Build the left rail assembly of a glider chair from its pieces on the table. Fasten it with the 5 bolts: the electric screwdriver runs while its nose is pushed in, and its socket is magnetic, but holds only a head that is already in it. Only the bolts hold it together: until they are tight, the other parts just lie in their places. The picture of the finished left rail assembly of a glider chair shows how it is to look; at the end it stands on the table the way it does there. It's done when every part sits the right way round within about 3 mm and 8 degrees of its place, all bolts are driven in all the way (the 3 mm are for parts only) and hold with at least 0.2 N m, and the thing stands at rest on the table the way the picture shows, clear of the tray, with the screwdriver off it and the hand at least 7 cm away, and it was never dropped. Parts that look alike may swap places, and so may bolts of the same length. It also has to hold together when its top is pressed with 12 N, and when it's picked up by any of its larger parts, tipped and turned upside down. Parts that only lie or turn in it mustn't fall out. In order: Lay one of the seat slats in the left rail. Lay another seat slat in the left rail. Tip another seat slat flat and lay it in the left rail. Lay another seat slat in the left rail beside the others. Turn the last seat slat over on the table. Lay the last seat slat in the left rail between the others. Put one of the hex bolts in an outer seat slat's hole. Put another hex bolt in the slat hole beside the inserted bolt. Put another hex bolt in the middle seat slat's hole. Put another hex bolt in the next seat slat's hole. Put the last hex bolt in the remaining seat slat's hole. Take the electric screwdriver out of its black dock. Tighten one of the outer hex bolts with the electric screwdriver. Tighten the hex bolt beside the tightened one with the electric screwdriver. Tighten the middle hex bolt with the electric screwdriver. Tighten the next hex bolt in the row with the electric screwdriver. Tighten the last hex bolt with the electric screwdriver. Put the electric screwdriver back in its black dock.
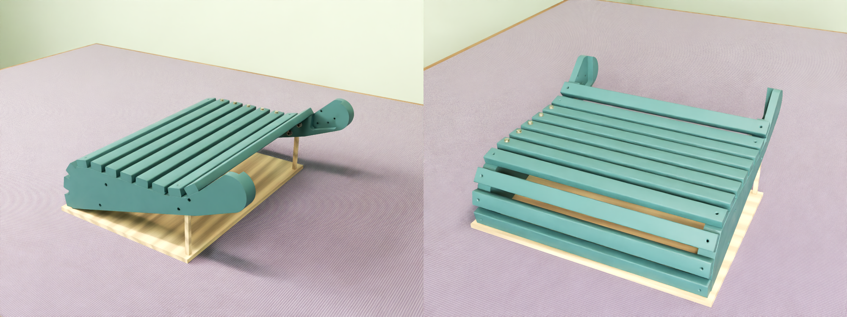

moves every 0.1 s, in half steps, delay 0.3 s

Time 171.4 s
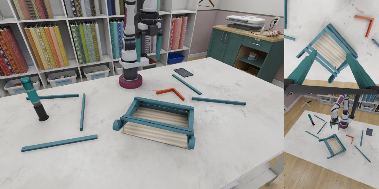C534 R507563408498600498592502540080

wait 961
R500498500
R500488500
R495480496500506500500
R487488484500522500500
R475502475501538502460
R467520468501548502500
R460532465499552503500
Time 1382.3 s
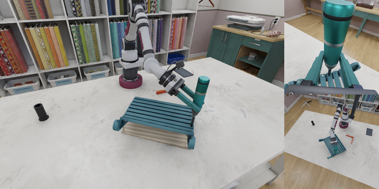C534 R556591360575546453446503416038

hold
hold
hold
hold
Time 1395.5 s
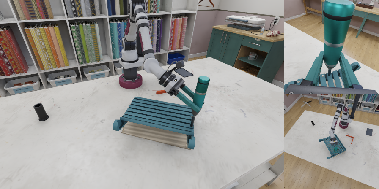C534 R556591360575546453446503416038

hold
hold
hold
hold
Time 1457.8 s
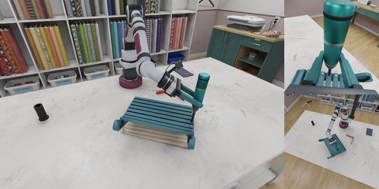C534 R558591368586547482478503402038

hold
hold
hold
hold
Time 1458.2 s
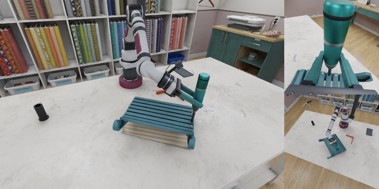C534 R558591368586547482477503403038

hold
hold
hold
hold
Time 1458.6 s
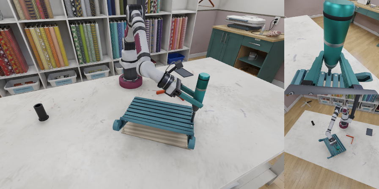C534 R558591368586547482477503403038

hold
hold
hold
hold
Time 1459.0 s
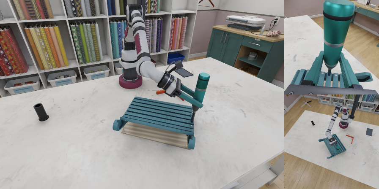C534 R558591368586547482477503403038

hold
hold
hold
hold
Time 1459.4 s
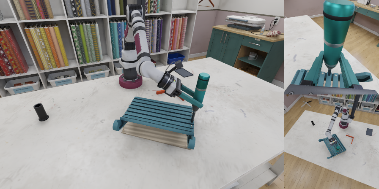C534 R558591368586547482477503403038

hold
hold
hold
hold
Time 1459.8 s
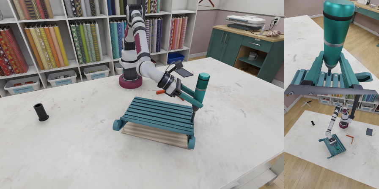C534 R558591368586547482477503403038

hold
hold
hold
hold
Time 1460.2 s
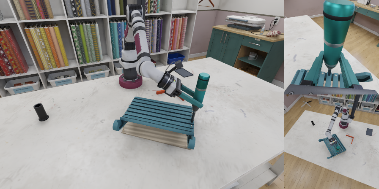C534 R558591368586547482477503403038

hold
hold
hold
hold
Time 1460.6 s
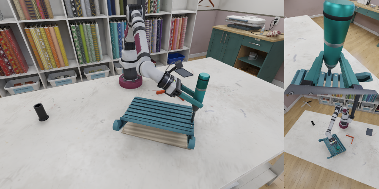C534 R558591368586547482477503403038

hold
hold
hold
hold
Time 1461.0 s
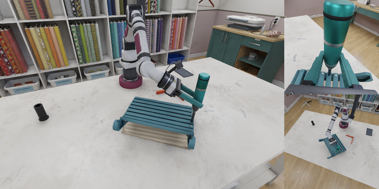C534 R558591368586547482477503403038

hold
hold
hold
hold
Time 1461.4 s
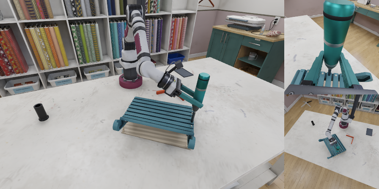C534 R558591368586547482477503403038

hold
hold
hold
hold
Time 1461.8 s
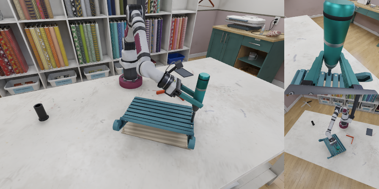C534 R558591368586547482477503403038

hold
hold
hold
hold
